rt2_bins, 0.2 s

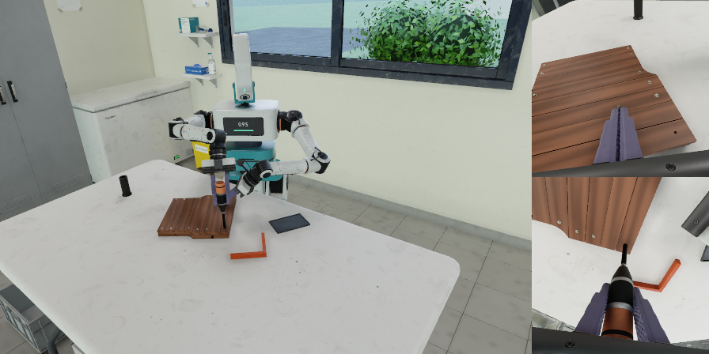R 683 11 159, 53 14 -84, -25 97 0, 36. L 495 -48 51, -1 -77 -64, -100 0 1, 2. Base. Camera 1914 384 875, -89 -14 -44, -14 99 -4

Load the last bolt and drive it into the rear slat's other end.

0 128 128 128 128 128 128 255 128 128 125 128 128 128 255 128 128 128
